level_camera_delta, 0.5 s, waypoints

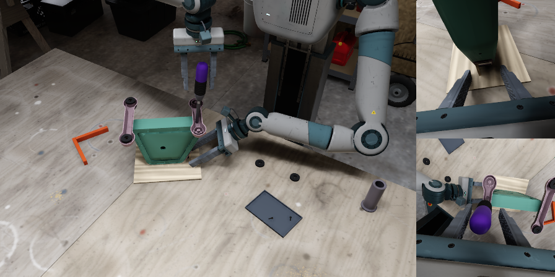R -24 651 889, -1 100 -1, -100 -1 -7, 62. L -49 954 894, -81 59 -6, -7 0 100, 66. Base. Camera 976, 0 70 72, 100 0 0

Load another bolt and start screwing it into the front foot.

R506499501498499509500 L505528499501499492500 B500500500
